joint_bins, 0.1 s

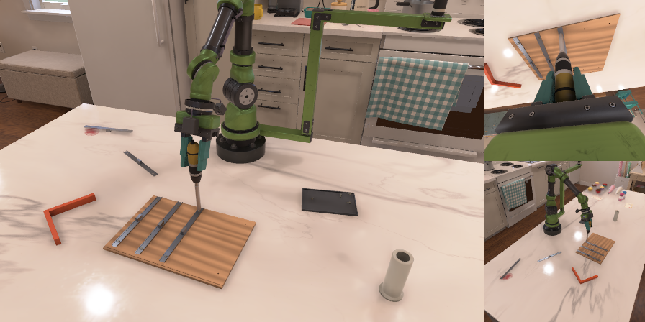R joints 42 -5 42 129 -7 39 -10, 353 3 167, 35 -3 -94, 4 100 -1, 35. Camera 988 351 632, -79 -28 -54, -33 95 -1

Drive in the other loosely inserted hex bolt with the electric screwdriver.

128 129 128 128 127 127 129 3
